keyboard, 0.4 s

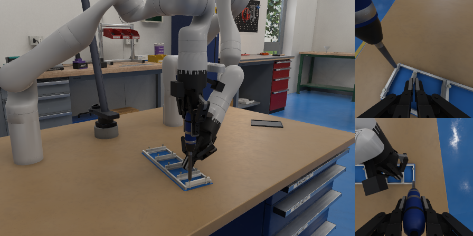R 39 223 745, 0 100 0, 48 0 -88, 31. L 38 358 816, -44 74 -50, -75 0 66, 4. Camera 408, 0 26 96, 100 -1 0

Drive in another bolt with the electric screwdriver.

R> d1 f2 w1 x31 L> z3
